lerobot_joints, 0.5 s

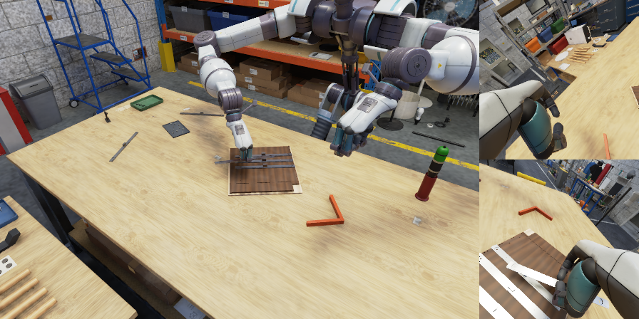R joints 94 46 -90 109 71 -50 10, 635 -55 82, -13 -6 -99, 54 83 -12, 0, tips 24 43 134, 28 66 135, 9 56 78. L joints 123 76 -93 113 76 -62 31, 692 388 354, 0 0 -100, -98 18 0, 5, tips 24 -40 133, 27 -76 135, 9 -55 93. Torso joints 471. Base. Camera 1368 659 844, -56 -57 -60, -70 71 -3
{"right_j1.pos": 94.3, "right_j2.pos": 45.7, "right_j3.pos": -90.5, "right_j4.pos": 109.0, "right_j5.pos": 71.4, "right_j6.pos": -50.5, "right_j7.pos": 9.6, "right_grip.pos": 0, "right_thumb_x.pos": 23.9, "right_thumb_y.pos": 43.4, "right_thumb_z.pos": 133.9, "right_index_x.pos": 27.7, "right_index_y.pos": 65.7, "right_index_z.pos": 135.2, "right_middle_x.pos": 8.6, "right_middle_y.pos": 55.7, "right_middle_z.pos": 78.5, "left_j1.pos": 123.0, "left_j2.pos": 76.2, "left_j3.pos": -92.8, "left_j4.pos": 113.3, "left_j5.pos": 76.5, "left_j6.pos": -62.1, "left_j7.pos": 30.7, "left_grip.pos": 4, "left_thumb_x.pos": 23.8, "left_thumb_y.pos": -39.8, "left_thumb_z.pos": 133.3, "left_index_x.pos": 26.6, "left_index_y.pos": -76.3, "left_index_z.pos": 135.3, "left_middle_x.pos": 9.0, "left_middle_y.pos": -54.6, "left_middle_z.pos": 92.6, "t1.pos": 471.2, "forward.pos": 0.0, "left.pos": 0.0, "turn_left.pos": 0.0}

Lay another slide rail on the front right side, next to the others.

{"right_j1.pos": 89.2, "right_j2.pos": 39.3, "right_j3.pos": -89.7, "right_j4.pos": 114.8, "right_j5.pos": 49.6, "right_j6.pos": -57.9, "right_j7.pos": 42.1, "right_grip.pos": 0, "right_thumb_x.pos": 25.6, "right_thumb_y.pos": 50.8, "right_thumb_z.pos": 130.7, "right_index_x.pos": 29.1, "right_index_y.pos": 59.9, "right_index_z.pos": 131.5, "right_middle_x.pos": 8.6, "right_middle_y.pos": 55.8, "right_middle_z.pos": 78.4, "left_j1.pos": 122.8, "left_j2.pos": 76.2, "left_j3.pos": -92.9, "left_j4.pos": 113.3, "left_j5.pos": 76.3, "left_j6.pos": -62.0, "left_j7.pos": 30.8, "left_grip.pos": 5, "left_thumb_x.pos": 23.9, "left_thumb_y.pos": -39.9, "left_thumb_z.pos": 133.3, "left_index_x.pos": 26.6, "left_index_y.pos": -76.3, "left_index_z.pos": 135.3, "left_middle_x.pos": 9.0, "left_middle_y.pos": -54.6, "left_middle_z.pos": 92.7, "t1.pos": 472.7, "forward.pos": 0.0, "left.pos": -0.1, "turn_left.pos": 0.0}
